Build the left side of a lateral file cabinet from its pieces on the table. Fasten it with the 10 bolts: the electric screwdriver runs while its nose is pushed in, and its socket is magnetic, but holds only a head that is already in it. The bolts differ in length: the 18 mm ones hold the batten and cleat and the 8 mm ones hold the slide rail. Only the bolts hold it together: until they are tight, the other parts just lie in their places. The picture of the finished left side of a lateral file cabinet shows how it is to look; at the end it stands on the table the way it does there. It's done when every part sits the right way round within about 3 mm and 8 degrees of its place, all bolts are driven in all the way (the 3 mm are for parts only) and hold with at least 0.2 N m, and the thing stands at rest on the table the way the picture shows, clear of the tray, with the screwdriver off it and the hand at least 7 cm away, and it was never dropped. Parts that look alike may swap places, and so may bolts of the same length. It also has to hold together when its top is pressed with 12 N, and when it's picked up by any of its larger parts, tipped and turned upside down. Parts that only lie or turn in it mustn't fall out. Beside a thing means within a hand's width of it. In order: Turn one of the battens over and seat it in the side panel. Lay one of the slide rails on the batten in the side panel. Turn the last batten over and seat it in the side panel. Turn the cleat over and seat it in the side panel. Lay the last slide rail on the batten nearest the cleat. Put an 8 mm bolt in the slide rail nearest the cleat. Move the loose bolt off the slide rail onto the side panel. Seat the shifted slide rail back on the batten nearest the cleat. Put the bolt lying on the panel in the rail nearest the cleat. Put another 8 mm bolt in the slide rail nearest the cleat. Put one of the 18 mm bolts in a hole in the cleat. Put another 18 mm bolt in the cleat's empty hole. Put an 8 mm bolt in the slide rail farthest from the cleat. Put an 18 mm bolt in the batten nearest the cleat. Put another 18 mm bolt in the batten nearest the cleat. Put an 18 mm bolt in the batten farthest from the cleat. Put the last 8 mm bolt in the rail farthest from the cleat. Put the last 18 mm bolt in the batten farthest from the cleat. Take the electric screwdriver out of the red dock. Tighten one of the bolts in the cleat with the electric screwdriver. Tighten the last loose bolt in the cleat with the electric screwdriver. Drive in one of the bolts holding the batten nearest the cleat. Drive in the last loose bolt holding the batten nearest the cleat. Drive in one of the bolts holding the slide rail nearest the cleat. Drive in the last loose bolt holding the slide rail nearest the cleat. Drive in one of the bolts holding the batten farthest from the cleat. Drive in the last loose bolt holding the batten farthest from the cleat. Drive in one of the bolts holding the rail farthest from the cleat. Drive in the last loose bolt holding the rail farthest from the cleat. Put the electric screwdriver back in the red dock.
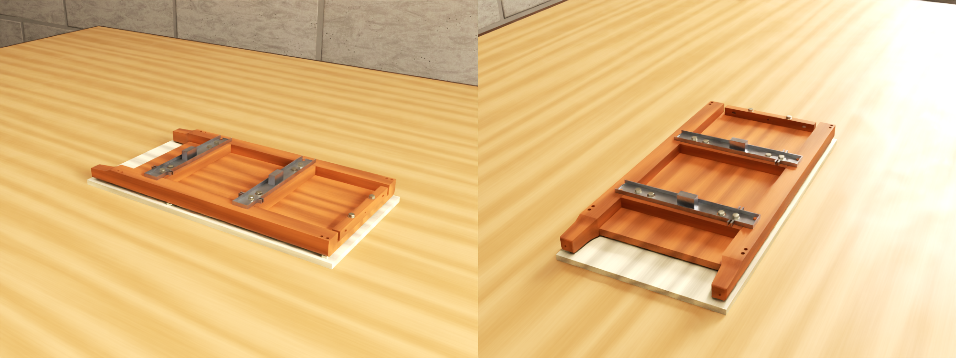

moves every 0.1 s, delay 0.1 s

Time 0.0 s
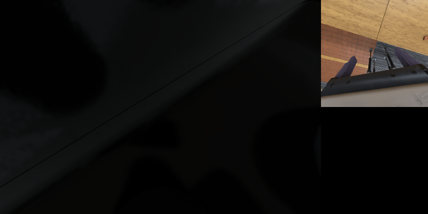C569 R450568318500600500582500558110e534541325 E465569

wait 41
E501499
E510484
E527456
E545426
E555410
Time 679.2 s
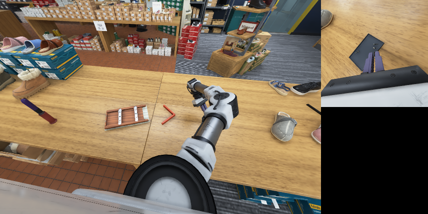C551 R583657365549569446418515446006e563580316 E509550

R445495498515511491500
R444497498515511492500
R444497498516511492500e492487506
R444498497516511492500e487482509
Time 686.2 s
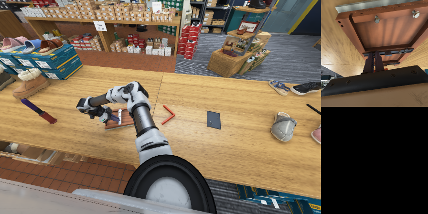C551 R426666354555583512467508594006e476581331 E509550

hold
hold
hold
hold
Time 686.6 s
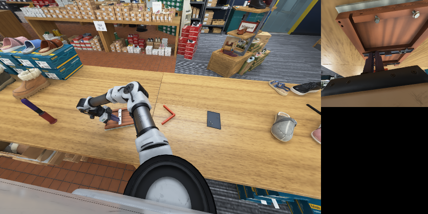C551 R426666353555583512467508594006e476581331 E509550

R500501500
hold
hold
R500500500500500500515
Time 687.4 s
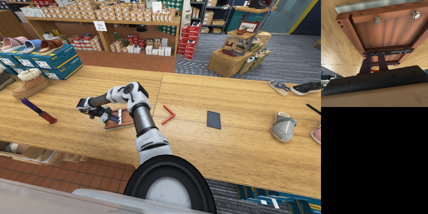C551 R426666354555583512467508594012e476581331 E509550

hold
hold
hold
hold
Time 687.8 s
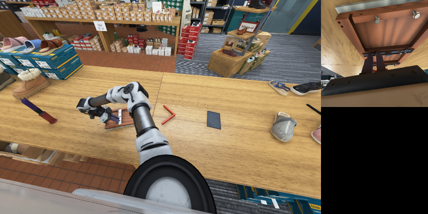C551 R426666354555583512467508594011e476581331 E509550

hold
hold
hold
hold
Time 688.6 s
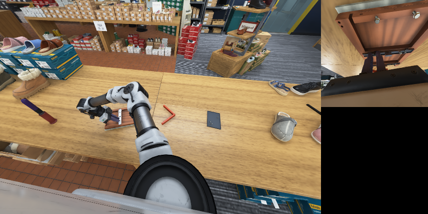C551 R426666354555583512467508594011e476581331 E509550

hold
hold
hold
hold
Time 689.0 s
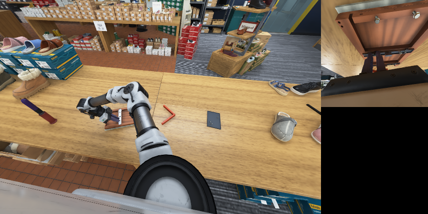C551 R426666354555583512467508594011e476581331 E509550

hold
hold
hold
hold
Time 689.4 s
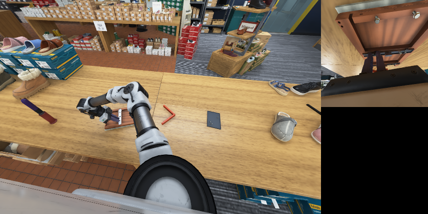C551 R426666354555583512467508594011e476581331 E509550

hold
hold
hold
hold
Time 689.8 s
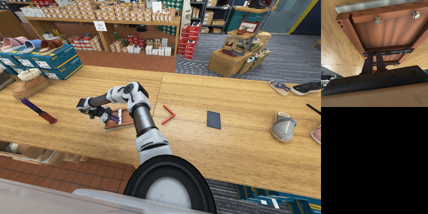C551 R426666354555583512467508594011e476581331 E509550

hold
hold
hold
hold
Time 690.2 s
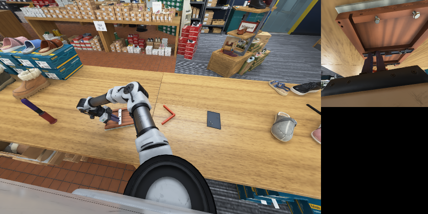C551 R426666354555583512467508594011e476581331 E509550

hold
hold
hold
hold
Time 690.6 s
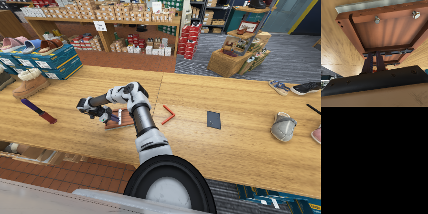C551 R426666354555583512467508594011e476581331 E509550

hold
hold
hold
hold
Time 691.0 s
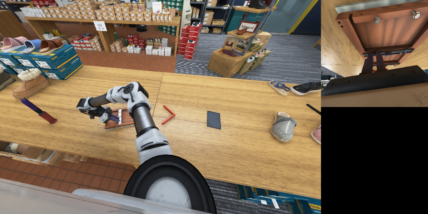C551 R426666354555583512467508594011e476581331 E509550

hold
hold
hold
hold
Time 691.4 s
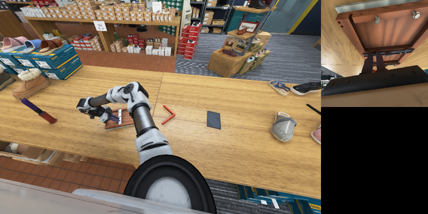C551 R426666354555583512467508594011e476581331 E509550

hold
hold
hold
hold
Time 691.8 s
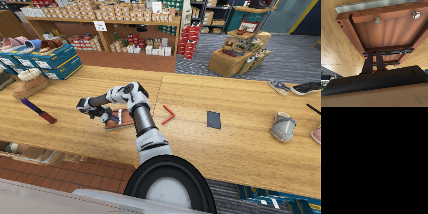C551 R426666354555583512467508594011e476581331 E509550

hold
R500498500
R500494500
R500487500
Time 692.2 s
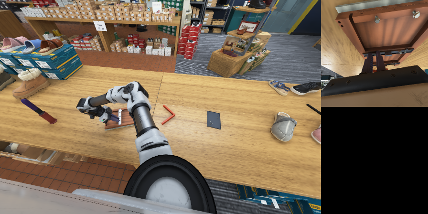C551 R426666353555583512467508594011e476581331 E509550

R500481500
R501481500
R501484500
R500491500
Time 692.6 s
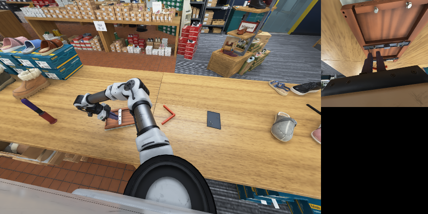C551 R427659353555583512467508594011e477577331 E509550

R500496500
hold
hold
hold
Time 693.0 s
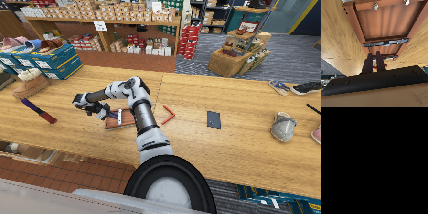C551 R427657353555583512467508594011e478576331 E509550

hold
B500499500
B500496500
B500490500
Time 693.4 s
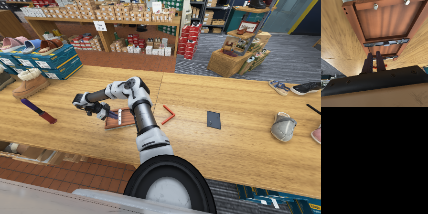C551 R427657353555583512467508594011e478576331 E509550

B500484500
B500478500
B499473500
B499468501
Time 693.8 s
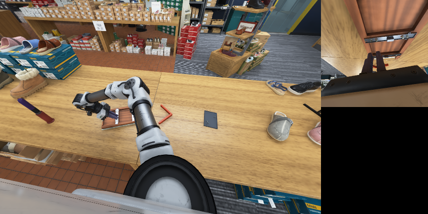C550 R425657356555583511469508595011e474575333 E509550

B499465501
B500462500
B500459500
B499456500
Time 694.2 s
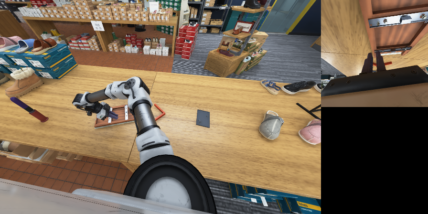C550 R427657355555583512468508594011e476575333 E509550

B499455501
B499455500
B500456500
B499457500
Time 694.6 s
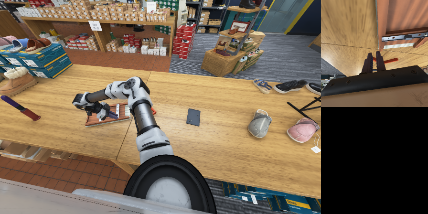C550 R426657356555583511469508595011e475576333 E509550

B499459501
B499461501
B500465500
B500469500
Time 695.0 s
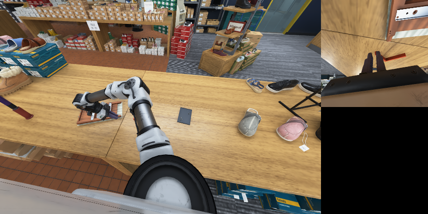C550 R422652356555583511469508595011e472570333 E509550

B500474500
B500478501
B500484500
B500489500
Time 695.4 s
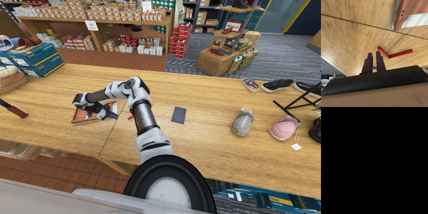C550 R426655358555583511469508595011e476574335 E509550

hold
hold
hold
hold
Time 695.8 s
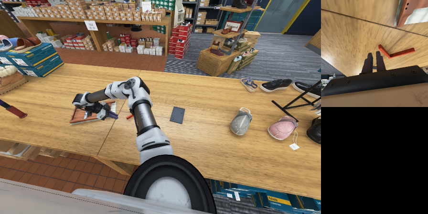C550 R426656362555583511469508595011e476575339 E509550

hold
hold
hold
hold
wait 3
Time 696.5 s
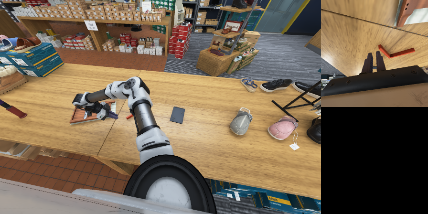C549 R426654359555583512468508594011e477572337 E509550

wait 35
R505501501
R512501502501498499500
R523501503502497499500
R533500504503495498500
R544500506503494498500
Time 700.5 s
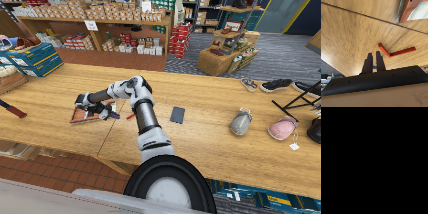C549 R431654360555582514466507594011e481571338 E509550

R551500506503493497500
R555500507504493497500
R555500506504493497500
R554499506504494497500
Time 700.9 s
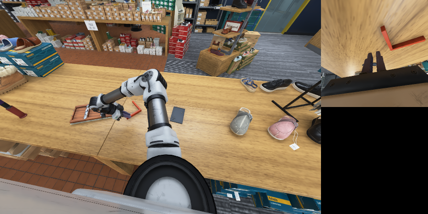C549 R451654362556579524457503590011e497565340 E509550

R553498506504494496500
R552499507503493496500
R553499507503493496500e539489494
R554500508504494496500e545498492
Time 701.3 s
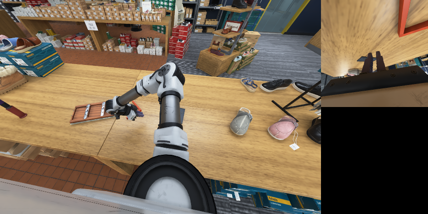C549 R472654365557575533449501586011e513558339 E509550

R554501507504494495500e546503490
R554503507504494495500e547508488
R553502508504494495500e545505486
R552504507504494495500e545508484
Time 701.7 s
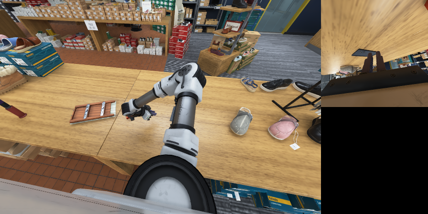C549 R494653368558570543441499581011e532557335 E509550

R551505507504494495500e543507482
R551505506504494495500e543509479
R551505506503494495500
R548506506503494495500
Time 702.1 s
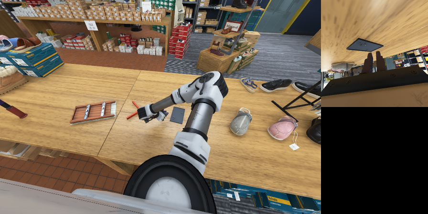C549 R516656372558563551435499576011e550562328 E509550

R545506507504495495500e524498482
R535507505503496496500e525509482
R525506503
R513504502501499499500
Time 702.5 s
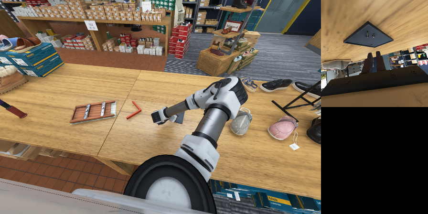C549 R534658374558557558429501571011e562562320 E509550

hold
hold
R500500500
hold
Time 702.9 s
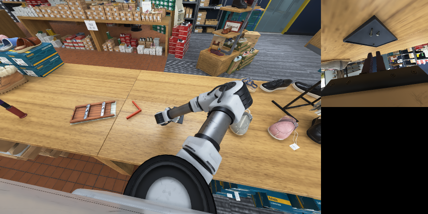C549 R537659375558556559429501570011e564563319 E509550

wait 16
R503502503
R507506507
R513511512
R517514516
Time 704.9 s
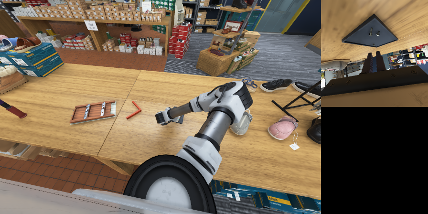C549 R538660376558556559429501570011e564563318 E509550

R516513516
R512510511
R507508506
R503507502
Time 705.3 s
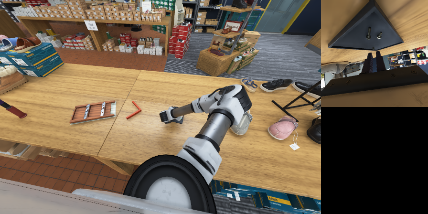C549 R544665382558556559429501570011e565567318 E509550

R500506501
R500505500
R500503500
R500502500
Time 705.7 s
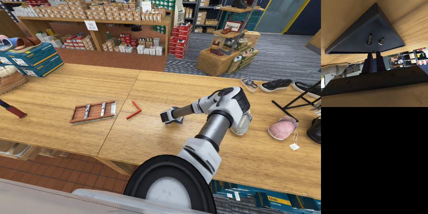C549 R545668382558556559429501570011e565569318 E509550

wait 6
R500500500500500500489
hold
hold
hold
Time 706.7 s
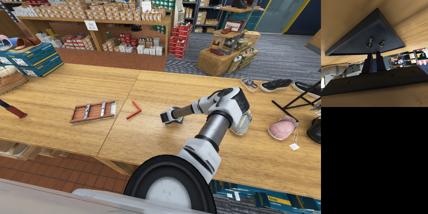C549 R545668382558556559429501570011e565569318 E509550

hold
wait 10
R500499500
R499497500
R498493500
